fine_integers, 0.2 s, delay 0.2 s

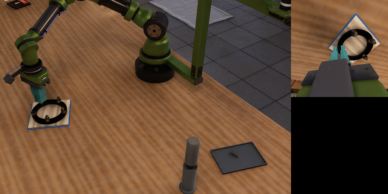R 480 -47 44, 1 0 -100, -40 92 -1, 11. Camera 685 932 802, -44 -64 -63, -83 56 0
48003,-4741,4425,-6350,30715,-96,1099

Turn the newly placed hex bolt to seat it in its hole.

47846,-4621,4226,-4476,31111,-191,867
